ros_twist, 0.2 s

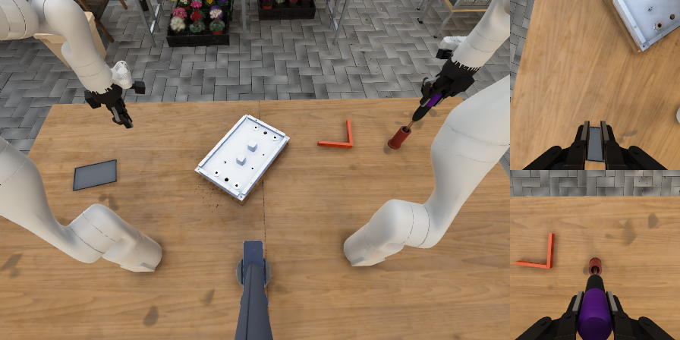R 459 -564 243, 2 1 -100, 0 -100 -1, 31. L 421 379 220, 0 0 -100, -94 -34 0, 15. Camera -94 -2 808, 49 -1 -87, -2 -100 0

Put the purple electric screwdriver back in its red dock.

right_twist: {linear: {x: 0.001, y: -0.002, z: -0.129}, angular: {x: 0.00, y: 0.00, z: 0.00}}
right_gripper: {position: 0.000}
left_twist: {linear: {x: 0.000, y: 0.000, z: 0.000}, angular: {x: 0.00, y: 0.00, z: 0.00}}
left_gripper: {position: 0.015}
